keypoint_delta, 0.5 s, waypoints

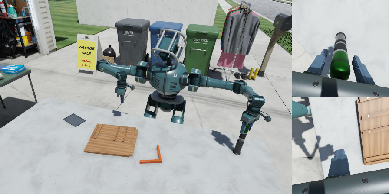R -141 755 1199, 0 100 0, -10 0 -100, 0. L 637 739 902, 0 100 0, -87 0 -49, 56. Base. Camera 930, 2 51 86, 100 -4 0

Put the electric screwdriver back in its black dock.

R500500500 L491427508500500501500500500 B500500500
